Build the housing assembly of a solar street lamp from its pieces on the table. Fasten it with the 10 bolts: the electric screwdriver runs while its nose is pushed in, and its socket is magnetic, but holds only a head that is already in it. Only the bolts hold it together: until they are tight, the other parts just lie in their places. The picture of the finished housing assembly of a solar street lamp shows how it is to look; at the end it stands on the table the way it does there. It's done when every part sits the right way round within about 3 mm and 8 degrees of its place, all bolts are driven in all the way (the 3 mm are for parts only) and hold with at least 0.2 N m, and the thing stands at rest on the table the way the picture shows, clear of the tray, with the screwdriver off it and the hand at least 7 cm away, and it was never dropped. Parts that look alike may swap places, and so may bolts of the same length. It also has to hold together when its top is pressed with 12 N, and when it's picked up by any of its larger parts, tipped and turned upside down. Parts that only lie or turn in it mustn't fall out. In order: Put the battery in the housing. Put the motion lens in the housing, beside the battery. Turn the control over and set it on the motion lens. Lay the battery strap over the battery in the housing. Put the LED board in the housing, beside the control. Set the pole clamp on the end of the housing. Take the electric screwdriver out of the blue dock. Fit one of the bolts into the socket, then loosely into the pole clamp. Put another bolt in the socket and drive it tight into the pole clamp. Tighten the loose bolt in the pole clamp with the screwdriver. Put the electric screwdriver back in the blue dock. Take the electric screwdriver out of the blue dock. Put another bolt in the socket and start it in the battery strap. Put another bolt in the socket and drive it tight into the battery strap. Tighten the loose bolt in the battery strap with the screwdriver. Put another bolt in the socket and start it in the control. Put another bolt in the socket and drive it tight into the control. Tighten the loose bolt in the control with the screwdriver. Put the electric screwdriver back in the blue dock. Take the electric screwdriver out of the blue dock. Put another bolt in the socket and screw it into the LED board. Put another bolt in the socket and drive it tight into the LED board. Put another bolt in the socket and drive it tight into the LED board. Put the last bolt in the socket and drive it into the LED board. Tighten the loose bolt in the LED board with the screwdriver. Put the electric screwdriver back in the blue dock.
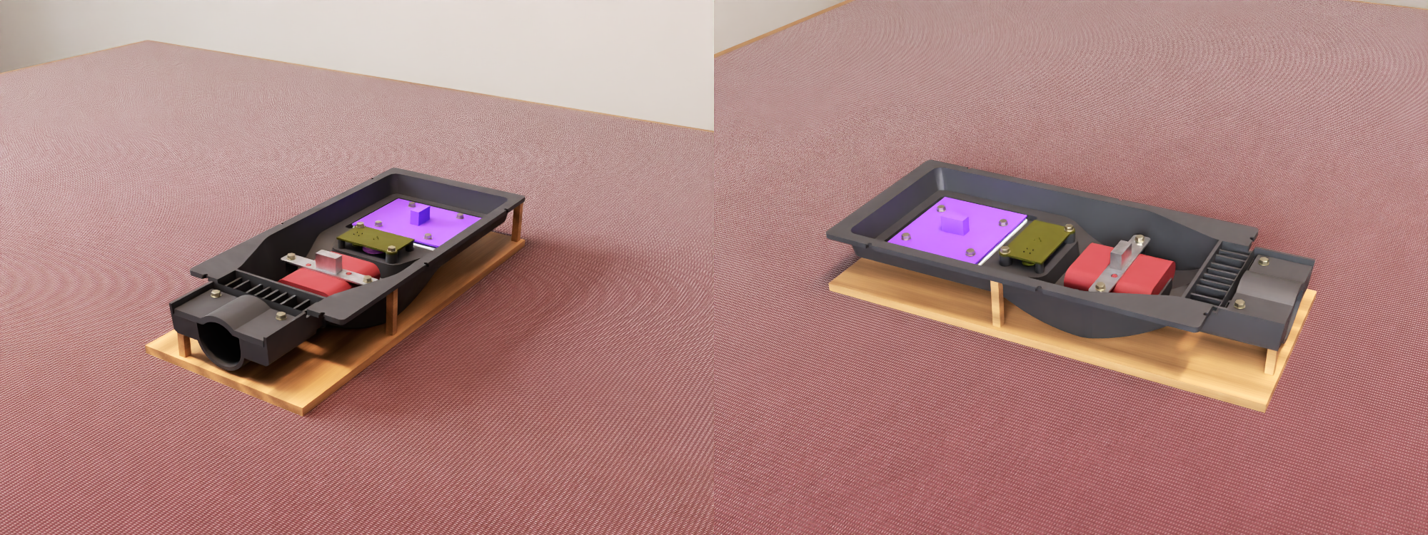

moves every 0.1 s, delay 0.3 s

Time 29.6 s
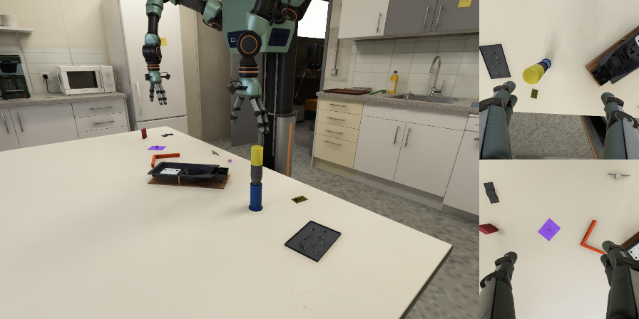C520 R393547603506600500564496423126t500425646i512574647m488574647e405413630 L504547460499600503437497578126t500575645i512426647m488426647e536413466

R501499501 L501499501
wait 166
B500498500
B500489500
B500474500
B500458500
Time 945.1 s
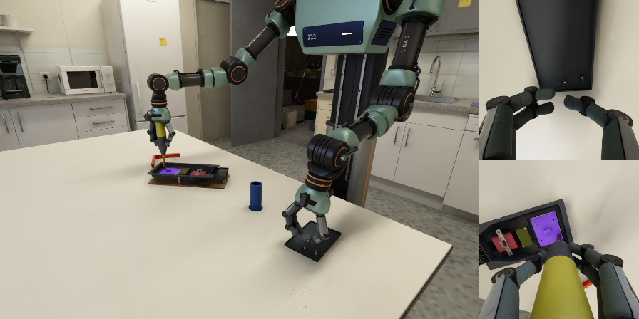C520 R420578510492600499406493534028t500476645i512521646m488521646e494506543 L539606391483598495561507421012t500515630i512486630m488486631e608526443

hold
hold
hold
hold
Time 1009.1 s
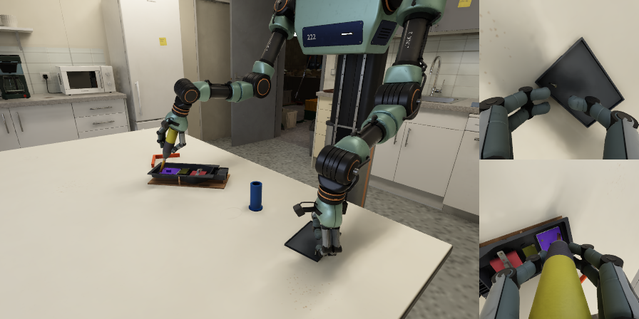C520 R430577494456589513416454530028t500476645i512521646m488521646e517520534 L550610392500599515496485599024t500521629i512480630m488480631e606523434

L500499511
L500499512
L500499510
L500495508
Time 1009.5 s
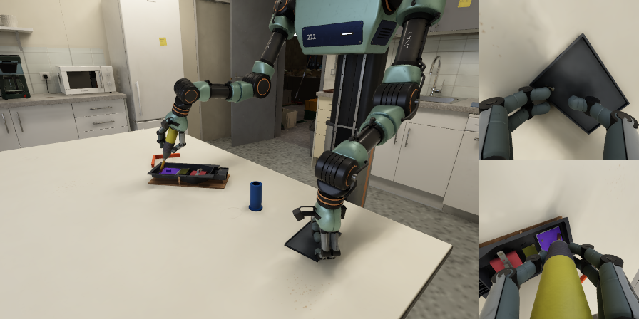C520 R430577494456589513416454530028t500476645i512521646m488521646e517520534 L550613394500599515496485599024t500521629i512480630m488480631e606523435

L502491506
L509484504
L517479503
L519480502
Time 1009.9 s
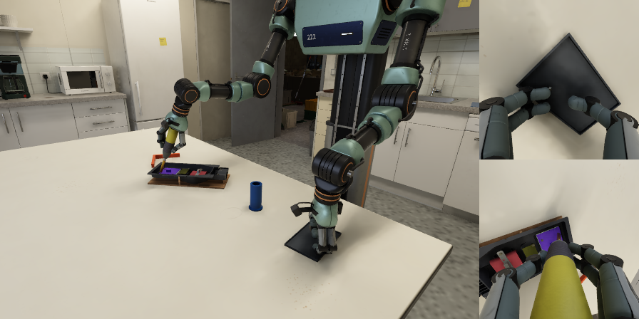C520 R430577494457589513416455530028t500476645i512521646m488521646e517520534 L550612398500599515496485599024t500521629i512480630m488480631e607525438

L516486501
L509493501
hold
hold
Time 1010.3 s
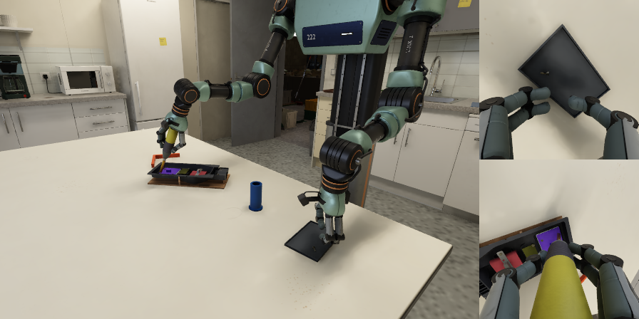C520 R430577494456589513416455530028t500476645i512521646m488521646e517520534 L555605399500599515496485599024t500521629i512480630m488480631e614527441

hold
hold
hold
hold
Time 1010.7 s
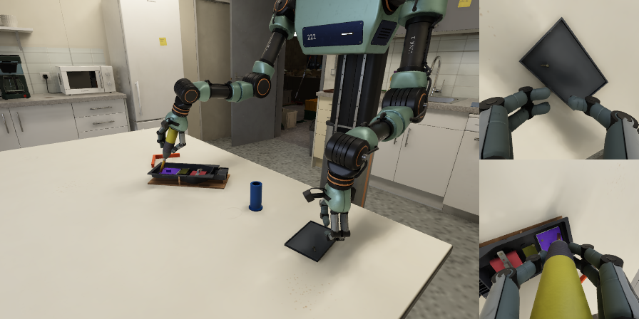C520 R430577494456589513416455530028t500476645i512521646m488521646e517520534 L557604399500599515496485599024t500521629i512480630m488480631e616527441

hold
hold
hold
hold
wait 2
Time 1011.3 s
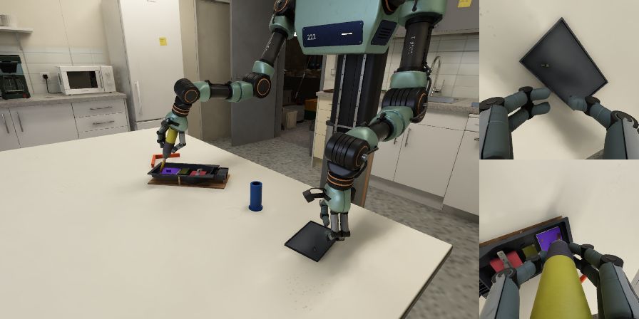C520 R430577494456589513416455530028t500476645i512521646m488521646e517520534 L557604399500599515496485599024t500521629i512480630m488480631e616527441

hold
hold
hold
hold
hold
hold
hold
hold
hold
hold
hold
hold
hold
hold
Ri500479492
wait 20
Lt500499500m500501500
R498492502499500498500 L501498500500503501500t500494500i500505500m500505500
R494483503497500494500 L500498498499507501500
R491474502495501490500 L498498497498512501500m500505500
R495472498493502487500 L496497497498516502500t500497500i500505500m500505500
R505476489490503486500 L496496497498519502500i500505500m500505500
R518483478488506487500 L496495496498520502500t500497500
R527489470488507488500 L496496496498519502500t500500499i500501499m500501499
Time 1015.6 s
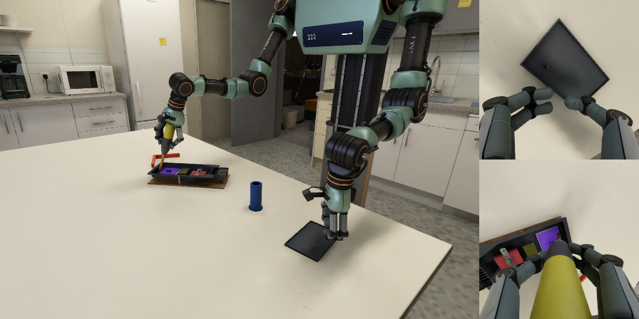C520 R428572495463593510413462532028t500476645i512521646m488521646e512518535 L556603398500599514505486599014t500516629i512484630m488485631e616527441

R530491467487508488500 L496496496498519502500t500496497i500503498m500504498
R530492467488508488500 L496496496498519501500t500494496i500505497m500506497
R530493469488508487500 L495496496498520501500i500505498
R528493469488508487500 L495496496498520501500t500497499m500503499
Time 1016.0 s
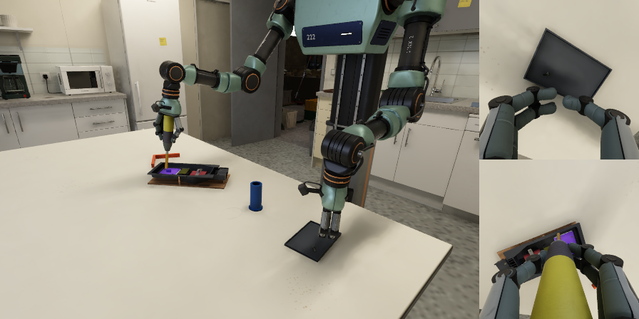C520 R434566487481598497411484542028t500476645i512521646m488521646e507515534 L554602396501599511532489594007t500513629i512489630m488489630e614527441

R528493469488508486500 L495496496498520501500t500503504i500497503m500496503
R528493469489507486500 L495496496498519501500t500504504m500495503
R528492469490507486500 L495497496497519501500
R528492468491507485500 L495497496497519501500
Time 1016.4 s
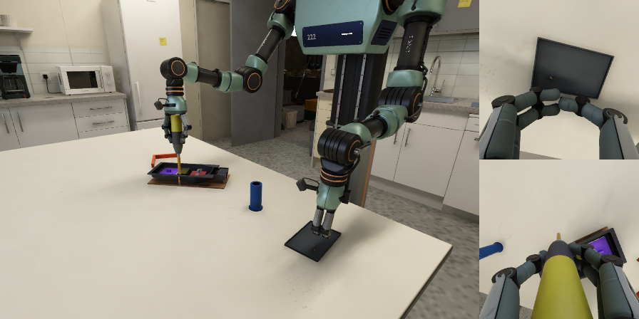C520 R446563472497598481416508553028t500476645i512521646m488521646e508515531 L553601394501600508557493582000t500508626i512494628m488495628e612526440

R529493467491507485500 L495496496498520501500
R529494468491507484500 L496501496498517500500
R529494469491507484500 L498508497498514500500
R526493472492506485500 L499513499499508500500
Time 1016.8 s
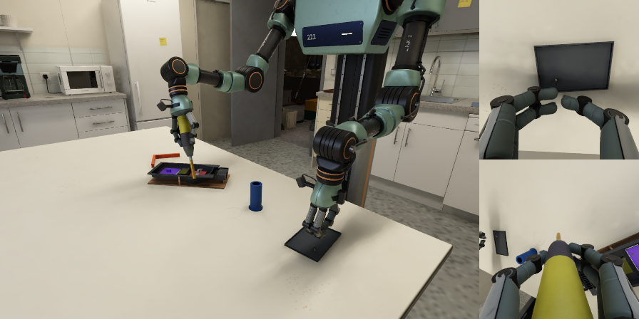C520 R457561458514593467425532559028t500476645i512521646m488521646e509514527 L551600392501600504577496563004t500511630i512490631m488490631e610526440

R523494475493505487500 L500514500
R518495481495504490500 L501511501500501500500
R513497487496503493500
R508497494
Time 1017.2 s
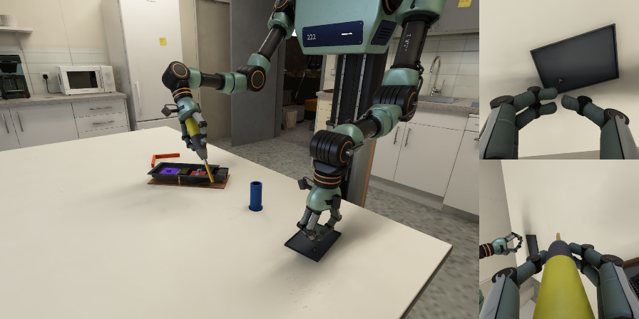C520 R469559444530583454441554560028t500476645i512521646m488521646e511513523 L549603390502600501588498547004t500512630i512490631m488490631e608525440

R504498499499500499500
hold
hold
hold
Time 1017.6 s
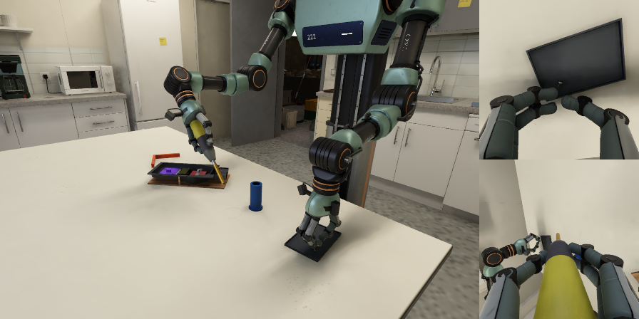C520 R474558438536577448450563559028t500476645i512521646m488521646e512513521 L549606390502600502589498546004t500512630i512490631m488490631e607525439

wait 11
Rt500523491
hold
hold
hold
hold
hold
hold
hold
L500503501500501500500
L499511500500504500500
L499516500500506501500
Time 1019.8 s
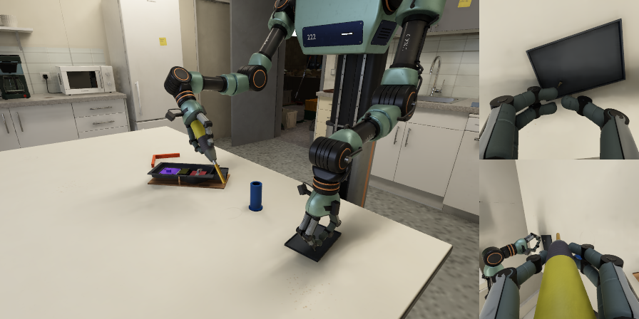C520 R474558438537577448450564558028t500476645i512521646m488521646e512513521 L549606390502600502589498546004t500512630i512490631m488490631e607525439

L500516501499506501500
L501513501499504500500
L501508501
L501505501
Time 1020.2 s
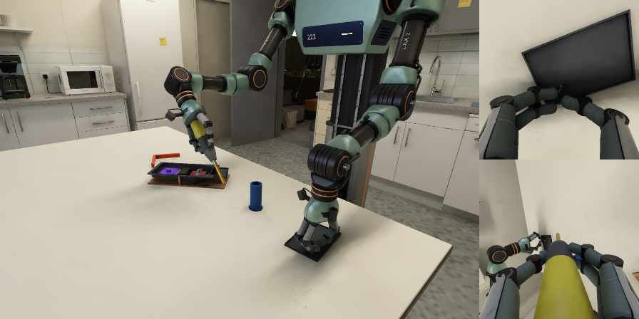C520 R474558438537577448450564558028t500476645i512521646m488521646e512513521 L549611390501600502591498541004t500512630i512490631m488490631e605524438

hold
hold
hold
Lm500498501
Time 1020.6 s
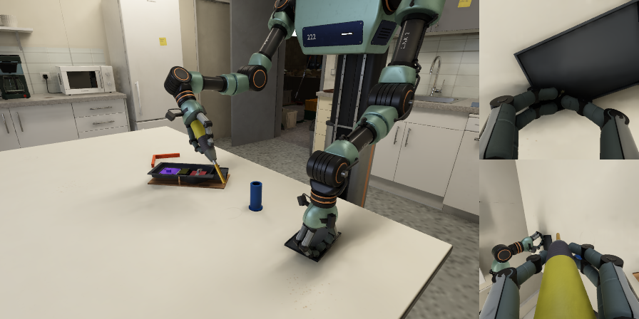C520 R474558438537577448450564558028t500476645i512521646m488521646e512513521 L549615390502600501592498539004t500512630i512490631m488490630e604524438

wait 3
Lm500498502
hold
L502499501
Lm500497502
L501500501
hold
hold
Lm500497502
hold
hold
Rm500482493 Lt500495500i500504500m500502502
L501500501501500500500i500505500m500504501
Lt500495500i500505500m500505500
L502500501501501500500t500499499i500501499m500501499
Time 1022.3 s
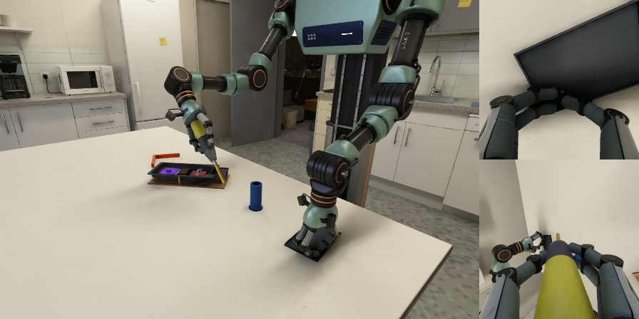C520 R475558438537577448450564558028t500476645i512521646m488521646e512513521 L549615390501600500592498539005t500512630i512490631m488490630e604524438

Lt500496497i500504498m500504498
L502498501t500492494i500507496m500507496
L501495501t500490493i500509495m500508495
L501490501t500492495i500507496m500506497
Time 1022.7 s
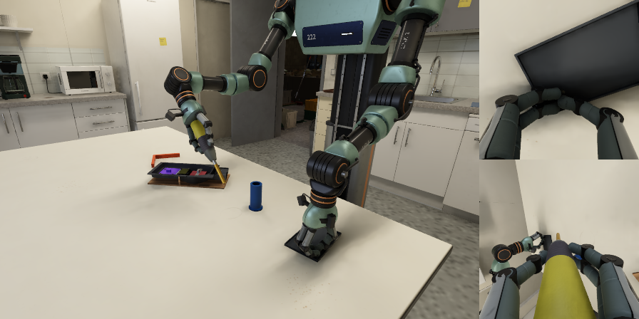C520 R474558438537577448450564558028t500476645i512521646m488521646e512513521 L548615390501600501592498538000t500507630i512494631m488494630e604524437

L501487501
Ri500478491 L501486501t500491494i500508496m500505497
L501488501m500506497
L501492501
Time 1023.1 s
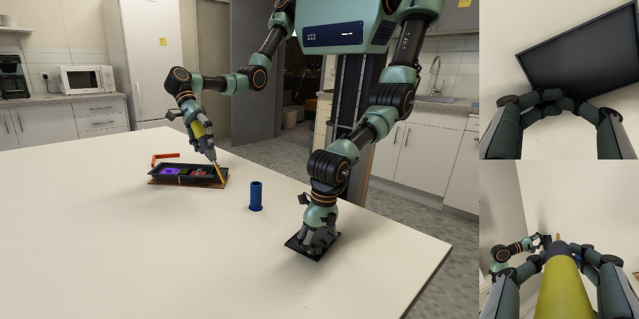C520 R474558438537577448450564558028t500476645i512521646m488521646e512513521 L549613390501600502593498538000t500505628i512496630m488498628e604524438

Lt500492495m500505498
Li500507497m500504498
L501499501t500493496
Lt500495496i500505497m500503498
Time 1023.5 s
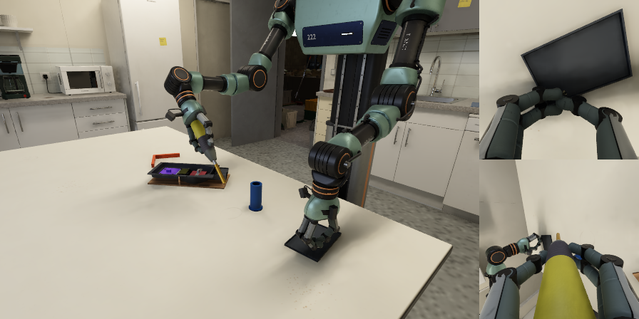C520 R474558438537577448450564558028t500476645i512521646m488521646e512513521 L549609390501600502593498538000t500504628i512496630m488498629e606525439

Lt500495497i500505498m500502499
hold
Li500505497m500503498
Lt500496497i500504498m500503499
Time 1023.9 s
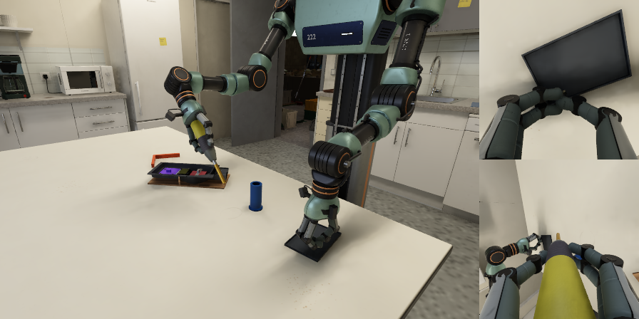C520 R474558438537577448450564558028t500476645i512521646m488521646e512513521 L549609390501600502593498538000t500504629i512496630m488498629e606525439

L500492501501499500500i500503498m500502499
L499480502501498501500
L493480506502495504500
L484489511505490507500
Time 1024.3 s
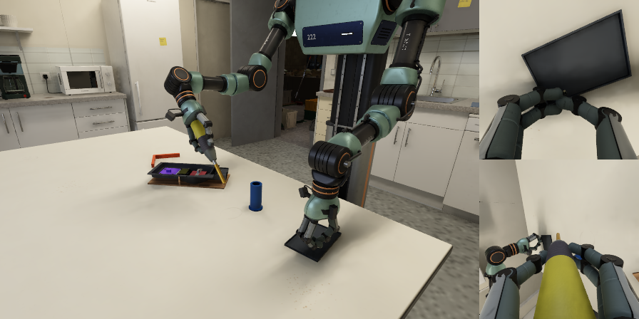C520 R474558438537577448450564558028t500476645i512521646m488521646e512513521 L549609390501600502593498538000t500504629i512496631m488497630e606525439

L478499515507487509500i500504498m500503498
L475500516508485509500
R500498501 L476499516509485509500
L476498516510484509500
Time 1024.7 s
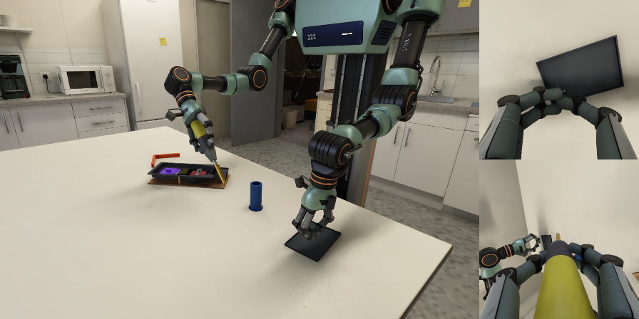C520 R475557438537577448450564558028t500476645i512521646m488521646e512513521 L544603393494600507588502547000t500504629i512496631m488497630e607525439

L478498515509484509500
L478497515509485508500
L478495515510485508500
L478494514511485508500
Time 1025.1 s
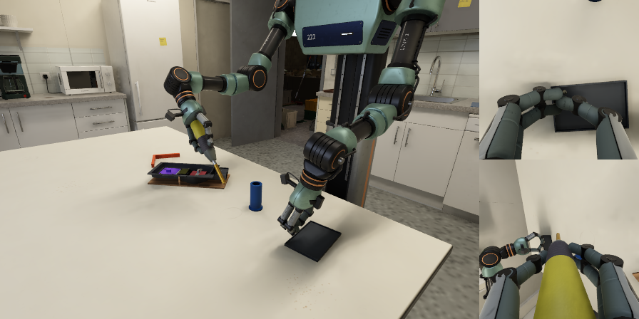C520 R474558438537577448450564558028t500476645i512521646m488521646e512513521 L533603400480597517576504565000t500504629i512496631m488497630e605525440

L479493513511485507500
L480493513511485506500
L479493512512485506500
L480493512512485506500
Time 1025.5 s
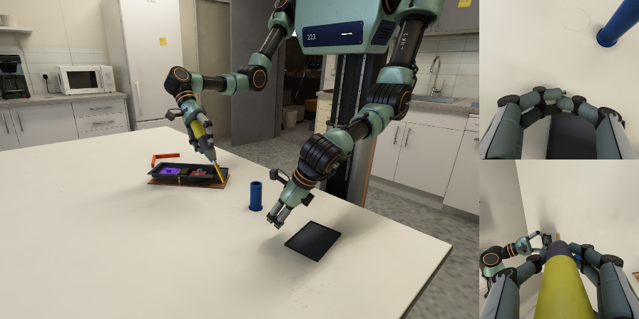C520 R474558438537577448450564558028t500476645i512521646m488521646e512513521 L523601407466591525559500580000t500504629i512496631m488497630e603524440

L480491511512485506500
L481491510513485505500
L481490508513485505500
L482490508513486504500
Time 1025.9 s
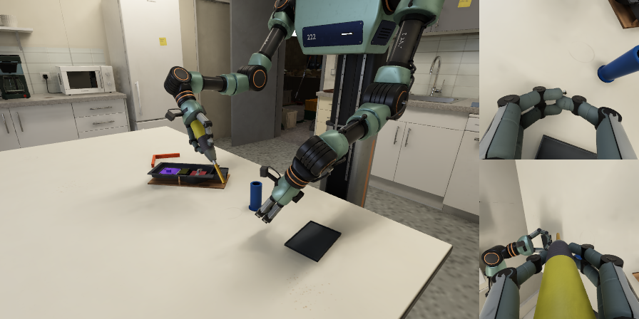C520 R474558438537577448450564558028t500476645i512521646m488521646e512513521 L513598412454583531541489590000t500504629i512496631m488497630e601524441

L482490508513486504500
L483489507513486504500
L485490506513486504500
L486490505513487504500
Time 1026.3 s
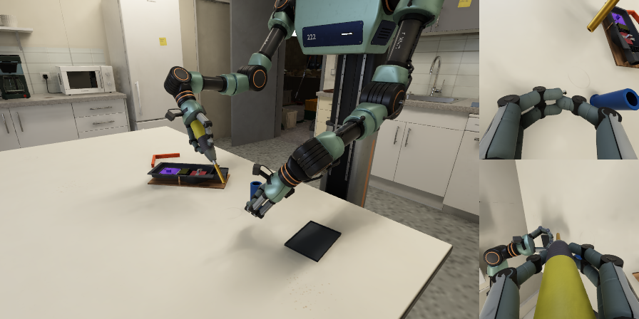C520 R474558438537577448450564558028t500476645i512521646m488521646e512513521 L504593415442574535523473594000t500504629i512496631m488497630e600523441

R503502498 L487494506511490503500
R507510492 L486499506508493502500
R509514490 L488504506
R508512491500501500500 L490505505
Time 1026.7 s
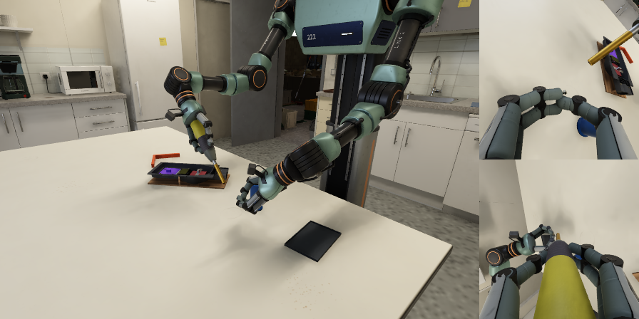C520 R474558438537577448450564558028t500476645i512521646m488521646e512513521 L497589417432564536507457590000t500504629i512496631m488497630e598523442

R505506495 L495503503
L498501503500500500500
L501498502
hold
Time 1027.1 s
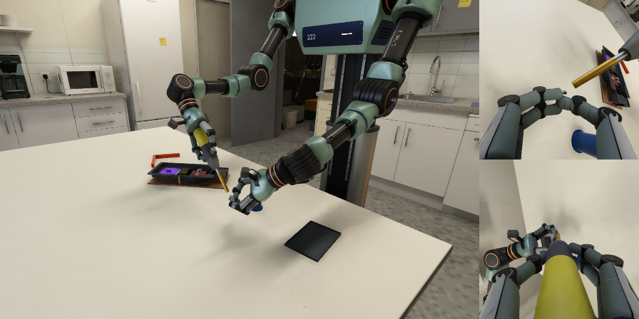C520 R477563433537577448450564559028t500476645i512521646m488521646e513512518 L492591419430562536504452588000t500504629i512496631m488497630e594521441

hold
R501498501
hold
hold
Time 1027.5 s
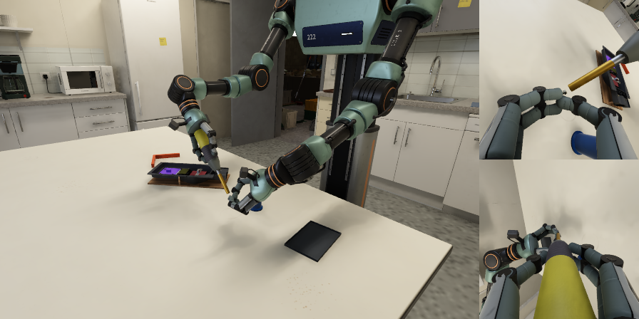C520 R477564433537577447450564559028t500476645i512521646m488521646e514512518 L492591419430562536503452588000t500504629i512496631m488497630e593521441

hold
Rt500522492
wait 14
R502500501
R503502500
R503502499
R502501499
R502500500
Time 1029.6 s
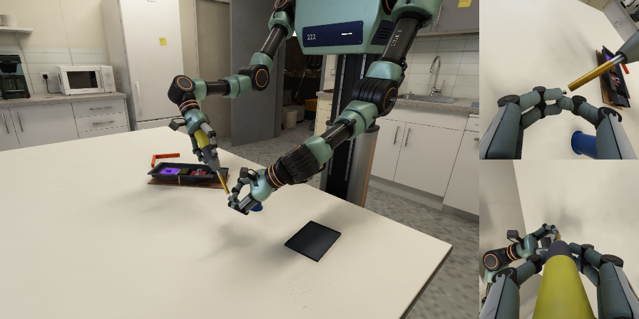C520 R478564433537577447450564559028t500476645i512521646m488521646e514512518 L492591419430562536503452588000t500504629i512496631m488497630e593521441

R503500500
R502500500
Li500503498m500502499
R501498501499498501500
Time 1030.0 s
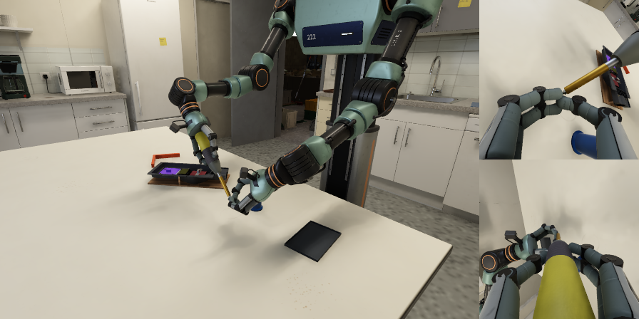C520 R478565433537577447450564559028t500476645i512521646m488521646e514512518 L492591419430562536503452588000t500504629i512496631m488497630e593521441

R500498501497496503500
R501497500496494504500
R502497500496493505500 Li500504498m500503498
R502497500496492506500
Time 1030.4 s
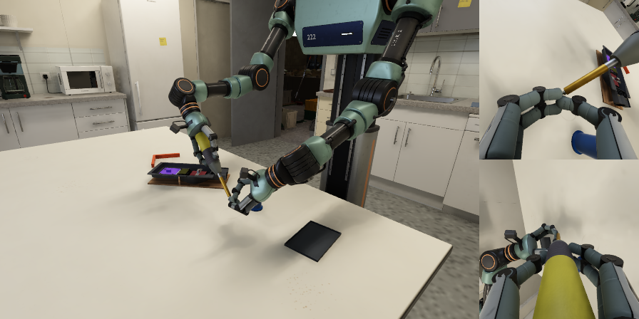C520 R478566433537577447449564557028t500476645i512521646m488521646e514512518 L492591419430562537503452588000t500504629i512496630m488497630e593521441

R502498501495491507500
R502498501494489507500
R502499502493488508500
R500499502492487509500
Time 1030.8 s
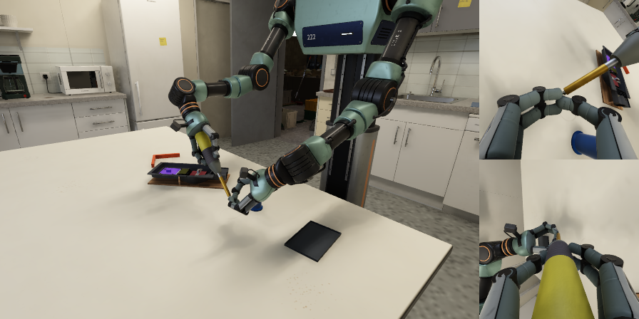C520 R478565432537576447439563548028t500476645i512521646m488521646e514512517 L492591419430562536503452588000t500504629i512496630m488497630e593521441

R500499501492486510500
R500498500492486510500
R500497500493488509500
hold
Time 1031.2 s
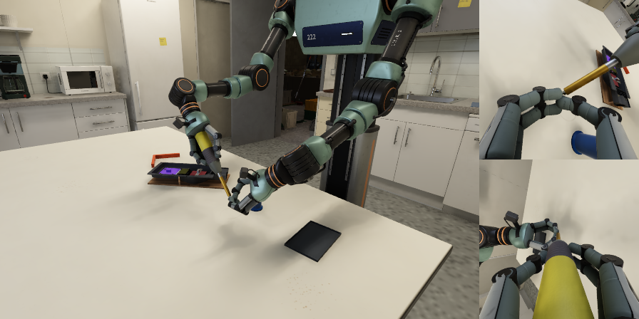C520 R479565433537575446425559530028t500476645i512521646m488521646e514512518 L492591419430562537503452588000t500504629i512496630m488497630e593521441

R501498501500500501500
R501498501504508495500
R502498501508514490500
R502499501511518487500
